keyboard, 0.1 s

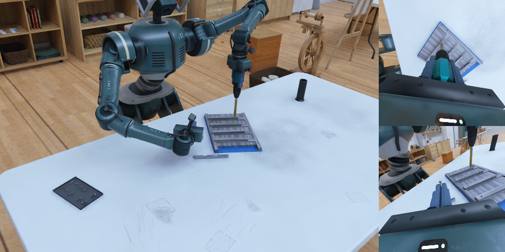R 34 721 1253, 21 13 97, 98 -2 -21, 2. L 230 619 1450, 2 100 0, 52 -1 -85, 33. Base. Camera 1575, 1 50 86, 100 -3 0

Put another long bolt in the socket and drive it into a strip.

R> x2 L> x33
